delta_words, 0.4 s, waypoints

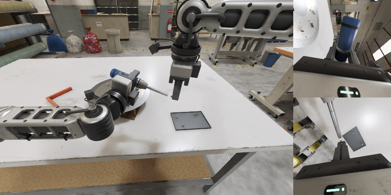R 94 224 297, -1 100 1, 31 0 95, 2. L -41 199 363, 31 1 95, 23 -97 -7, 34. Base. Head -4 38. Camera 393, 0 62 79, 100 0 0

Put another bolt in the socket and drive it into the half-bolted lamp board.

R left 9 up 3 away 3 close 2 L up 1 tipaway 0 close 34
